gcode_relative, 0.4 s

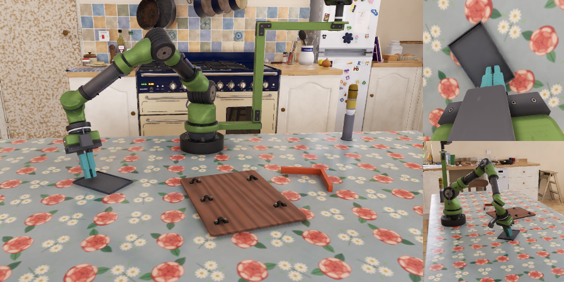R 291 -350 25, 34 22 -91, 54 -84 0, 6. Camera 1259 -83 433, -95 9 -31, 9 100 1

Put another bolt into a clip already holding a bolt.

G91 G1 X0.3 Y0.1 Z-3.5 A0.0 B0.0 C0.0 S0.1
